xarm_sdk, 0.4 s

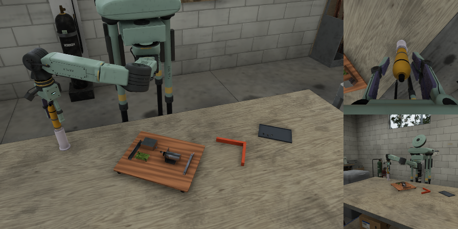R 441 -433 174, 0 1 -100, -81 -58 0, 56. Base. Camera 1392 -207 779, -78 22 -58, 28 96 -1
arm.set_servo_cartesian([441.2, -433.5, 174.4, -179.9, 0.3, -54.6])
arm.set_gripper_position(397)
base.move(0.0, 0.0, 0.0)

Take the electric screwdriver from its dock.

arm.set_servo_cartesian([446.4, -440.5, 173.2, -179.8, 0.1, -54.6])
